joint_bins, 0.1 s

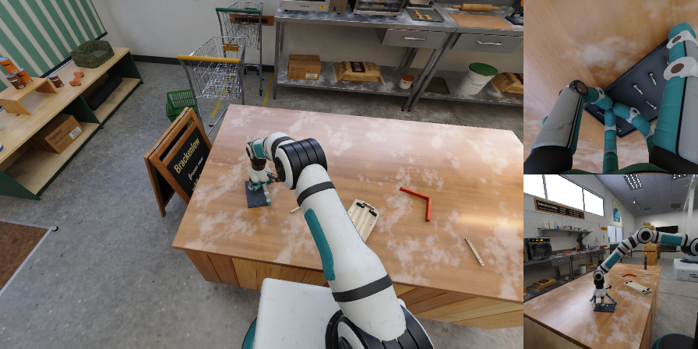R joints -28 70 65 -4 47 -70, 647 298 5, 1 -5 -100, -19 98 -5, 6, tips 0 -10 131, 106 -34 134, 7 9 132, -7 9 132, -103 -33 138. Torso joints 720. Base. Camera 18 200 900, 61 9 -78, 15 -99 0

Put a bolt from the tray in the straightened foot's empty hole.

128 127 129 128 129 128 5 128 128 128 127 128 129 128 128 128 128 128 128 128 128 128 128 128 128 128
